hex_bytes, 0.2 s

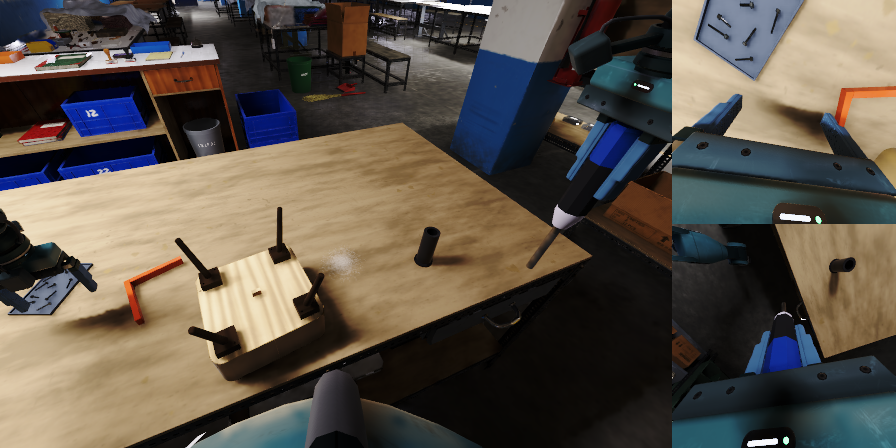R 312 186 285, 0 100 0, -17 0 99, 31. L -588 506 335, 0 100 0, 92 0 40, 110. Base. Head 0 42. Camera 575, 0 67 74, 100 0 0

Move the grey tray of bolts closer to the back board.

800800800800800800FF38008008008008008000007E58297F2800800
